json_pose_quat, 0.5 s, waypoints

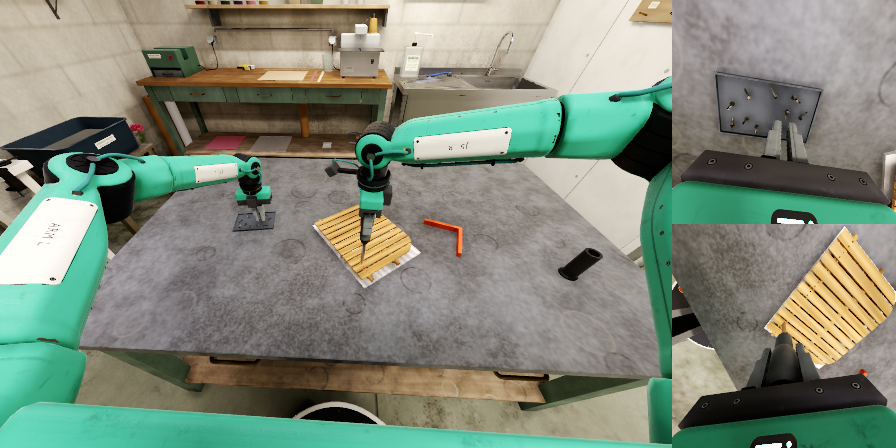R 552 -53 202, 0 0 -100, 100 -7 0, 34. L 749 320 31, -5 -1 -100, 13 -99 0, 9. Base. Camera 139 5 596, 72 4 -69, 5 -100 0
{"right": {"position": [0.552, -0.053, 0.202], "rotation": [0.003, 0.732, 0.681, 0.000], "gripper": 0.034}, "left": {"position": [0.749, 0.320, 0.031], "rotation": [0.003, 0.997, 0.065, -0.027], "gripper": 0.009}, "base": [0.000, 0.000, 0.000]}

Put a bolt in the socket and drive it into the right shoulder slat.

{"right": {"position": [0.552, -0.052, 0.200], "gripper": 0.025}, "left": {"position": [0.756, 0.321, 0.015], "rotation": [0.003, 0.999, 0.046, -0.028], "gripper": 0.010}}
